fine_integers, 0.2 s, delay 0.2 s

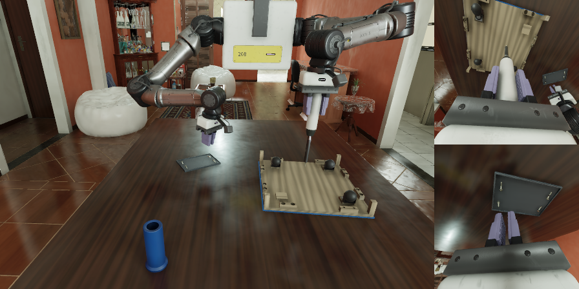R 354 -204 85, -10 -13 -99, 77 -63 0, 9. L 563 108 269, 3 -1 -100, -5 -100 1, 30. Base. Camera 1295 -159 466, -92 -1 -39, -1 100 1
35385,-20382,8472,27673,13097,-2232,937,56328,10784,26871,31293,-734,478,2972,0,0,0

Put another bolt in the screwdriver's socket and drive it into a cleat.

31763,-20733,5040,29569,8071,-3354,968,59354,20534,26696,31313,-248,481,110,0,-8,0
